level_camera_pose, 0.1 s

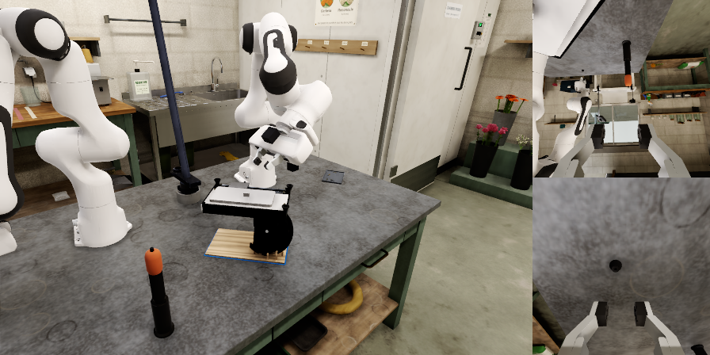R -725 560 627, 5 100 0, 75 -4 66, 29. L -2 307 787, -61 60 -52, 62 -5 -78, 37. Camera 649, 1 41 91, 100 -2 0
R319640407505600500575496566029 L499577447439560448562495422037

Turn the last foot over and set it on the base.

R315639407500600500576500565029 L497575446428549451550487414037
